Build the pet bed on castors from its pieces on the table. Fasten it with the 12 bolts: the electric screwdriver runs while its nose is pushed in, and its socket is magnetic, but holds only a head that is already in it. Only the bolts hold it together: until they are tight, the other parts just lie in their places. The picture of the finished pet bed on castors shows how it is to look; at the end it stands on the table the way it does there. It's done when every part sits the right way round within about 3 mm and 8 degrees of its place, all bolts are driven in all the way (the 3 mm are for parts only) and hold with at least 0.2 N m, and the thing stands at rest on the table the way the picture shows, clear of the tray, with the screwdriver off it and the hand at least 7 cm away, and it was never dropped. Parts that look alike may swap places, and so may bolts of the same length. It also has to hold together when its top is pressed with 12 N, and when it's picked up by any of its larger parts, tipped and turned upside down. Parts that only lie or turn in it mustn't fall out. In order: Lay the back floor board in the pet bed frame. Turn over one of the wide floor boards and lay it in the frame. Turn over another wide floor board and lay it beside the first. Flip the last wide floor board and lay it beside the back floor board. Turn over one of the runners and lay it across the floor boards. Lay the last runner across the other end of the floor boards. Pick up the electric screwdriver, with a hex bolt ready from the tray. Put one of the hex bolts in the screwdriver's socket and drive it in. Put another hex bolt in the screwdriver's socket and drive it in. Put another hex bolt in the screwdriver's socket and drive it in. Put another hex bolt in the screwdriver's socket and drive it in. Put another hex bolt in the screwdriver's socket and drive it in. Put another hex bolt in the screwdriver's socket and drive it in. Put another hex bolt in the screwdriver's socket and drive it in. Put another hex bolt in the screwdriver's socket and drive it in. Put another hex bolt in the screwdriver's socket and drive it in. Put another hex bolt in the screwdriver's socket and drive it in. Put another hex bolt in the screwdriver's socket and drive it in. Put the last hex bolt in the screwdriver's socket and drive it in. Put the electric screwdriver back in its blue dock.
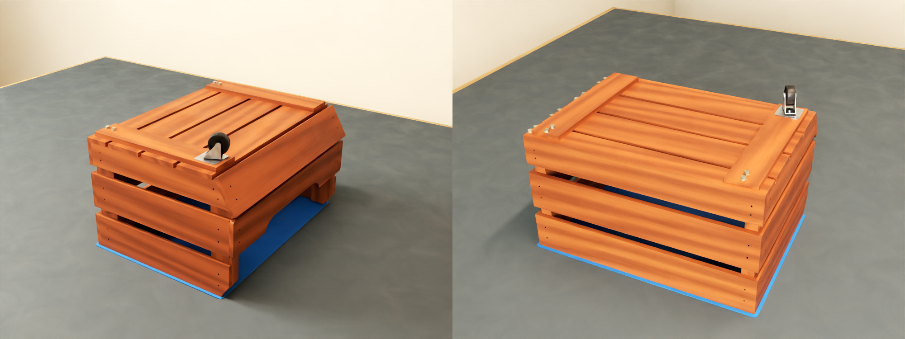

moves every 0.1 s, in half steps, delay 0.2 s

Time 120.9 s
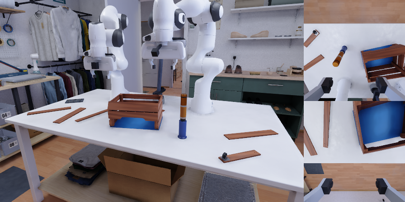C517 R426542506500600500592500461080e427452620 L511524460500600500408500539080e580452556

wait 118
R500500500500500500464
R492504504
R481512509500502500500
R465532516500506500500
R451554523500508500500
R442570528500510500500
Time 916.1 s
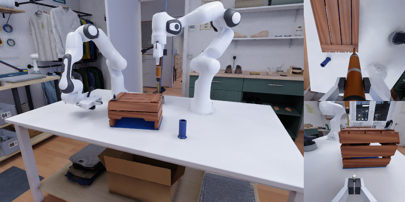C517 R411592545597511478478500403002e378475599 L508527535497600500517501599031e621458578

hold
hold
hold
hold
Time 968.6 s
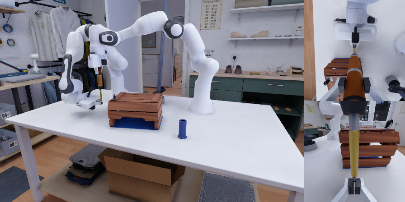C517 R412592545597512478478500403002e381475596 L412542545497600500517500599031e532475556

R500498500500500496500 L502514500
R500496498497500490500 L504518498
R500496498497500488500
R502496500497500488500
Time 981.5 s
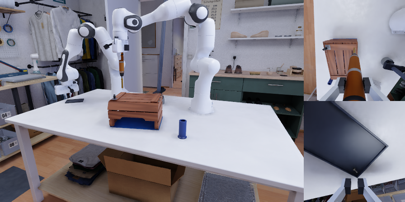C517 R309609643499600500433499426012e375468623 L449519545497600500517500599031e568453564

R513520489 L502512498
R511520489 L502510498
R506516494 L502510498
R502510498 L502506500
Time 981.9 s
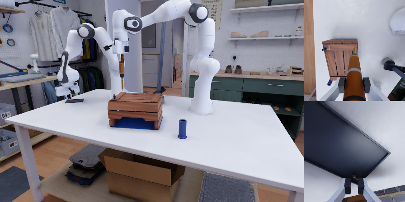C517 R311612641500600500433500426012e373470622 L449522545497600500517500599031e568453564

R500506500 L500506502
R500504498 L500504500
R500502500 L500504500
R500502500 L500502500
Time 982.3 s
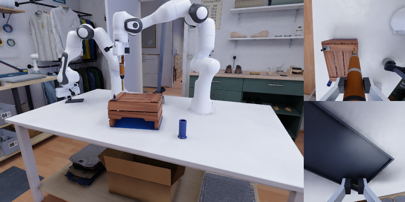C517 R311614641499600500433499426012e372471622 L449524545497600500517500599031e568453564

R500502502 L500502500
R500502500
hold
hold
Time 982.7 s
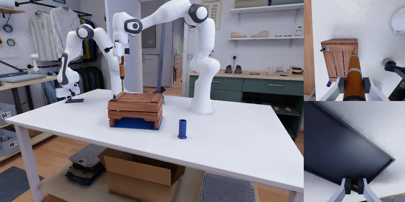C517 R311614641499600500433499426012e371471622 L449525545497600500517500599031e568453564

R500500500500500500497
hold
hold
R500500500500500500497
hold
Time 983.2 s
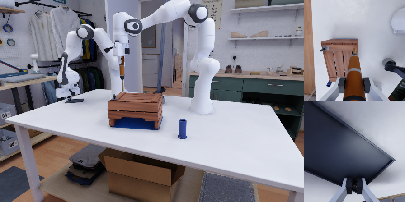C517 R311614641499600500433499426008e371471622 L449525545497600500517500599031e568453564

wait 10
R504500498
R508500494
R509500491
R509500489
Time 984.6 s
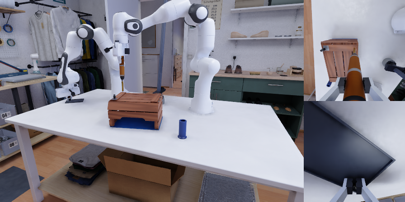C517 R312615640500600500433499426006e372471622 L449525545497600500517500599031e568453564

R511500489
R511500487
R511500489
R511500491
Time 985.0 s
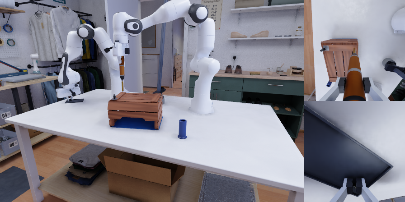C517 R314614638499600500433499426006e373470621 L449525545497600500517500599031e568453564

hold
R502500498500500500505
hold
hold
